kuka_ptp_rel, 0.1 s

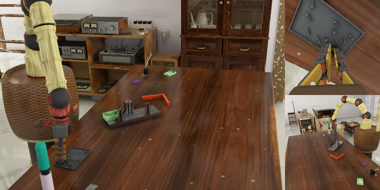R joints 52 34 32 84 -10 35 -75, 361 -460 27, -14 1 -99, 53 -85 -8, 6. Torso joints 240. Base. Camera 1052 -1521 809, -27 88 -39, 96 27 -4

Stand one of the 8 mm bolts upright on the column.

PTP_REL {A1 -1.03, A2 -0.45, A3 0.08, A4 0.37, A5 -0.20, A6 0.19, A7 1.21}
GRIP(3.6)
